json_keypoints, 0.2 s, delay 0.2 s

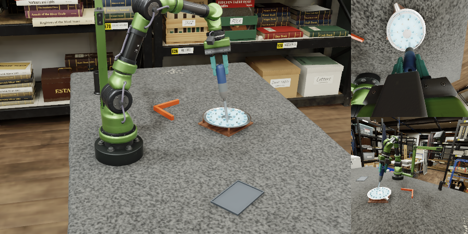R 408 146 992, 13 -19 -97, 93 -31 19, 34. Camera -90 -1337 1534, 19 88 -43, 98 -21 1
{"arm": {"points": [392.2, 168.8, 1108.2, 383.3, 154.4, 986.5, 433.2, 137.6, 996.6]}}

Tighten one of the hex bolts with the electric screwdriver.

{"arm": {"points": [392.2, 169.0, 1105.8, 399.1, 149.1, 987.2, 417.7, 142.9, 991.0]}}
